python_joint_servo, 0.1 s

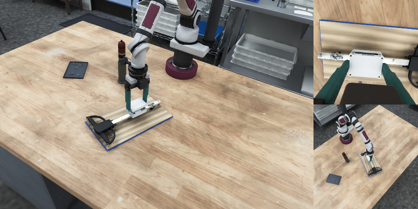R joints 0 41 95 -14 52 -81, 434 0 835, 0 0 -100, 93 -37 0, 67. Camera 1030 378 1448, -68 -33 -66, -50 86 8
arm.servo_j([-0.001, 0.709, 1.662, -0.243, 0.903, -1.419])
arm.gripper.move(0.067)

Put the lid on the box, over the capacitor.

arm.servo_j([-0.001, 0.714, 1.663, -0.242, 0.896, -1.417])
arm.gripper.move(0.061)
